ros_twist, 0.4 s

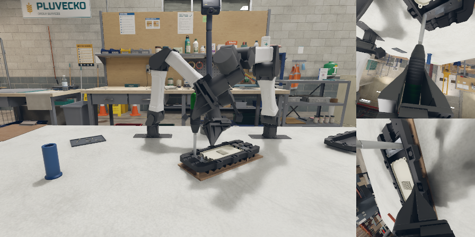R 308 -33 55, 57 17 -80, -71 -39 -59, 0. L 380 -101 177, -13 -81 -57, 99 -15 -1, 35. Camera 1019 -143 312, -97 -3 -22, -3 100 0

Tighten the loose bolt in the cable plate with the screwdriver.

right_twist: {linear: {x: 0.000, y: 0.000, z: 0.000}, angular: {x: 0.00, y: 0.00, z: 0.00}}
right_gripper: {position: 0.001}
left_twist: {linear: {x: -0.001, y: 0.002, z: 0.008}, angular: {x: -0.01, y: 0.00, z: 0.00}}
left_gripper: {position: 0.025}
